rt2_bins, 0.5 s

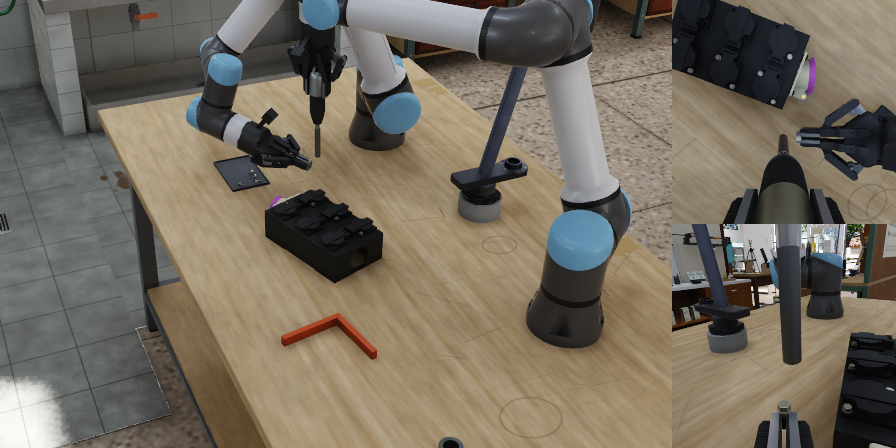R 368 -203 868, -63 74 -22, 77 64 -4, 2. L 345 -166 1074, 0 2 -100, 63 -78 -1, 34. Camera 1084 1538 1946, -35 -76 -55, -91 41 2

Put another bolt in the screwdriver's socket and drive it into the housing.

0 118 141 134 135 124 128 255 128 128 128 128 128 128 183
